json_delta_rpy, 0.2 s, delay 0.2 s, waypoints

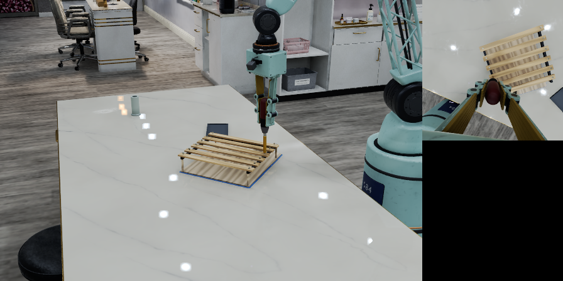R 494 -156 206, -3 0 -100, 30 -95 0, 32. Base. Camera 1163 1347 786, -27 -88 -38, -95 30 -1

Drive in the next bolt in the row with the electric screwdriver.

{"arm": {"position": {"x": -0.7, "y": 0.7, "z": -4.0}, "rotation": {"roll": 0.1, "pitch": 0.0, "yaw": 0.4}, "grip": 0.08}, "base": {"forward": 0.5, "left": -0.7, "turn_left": 0.0}}
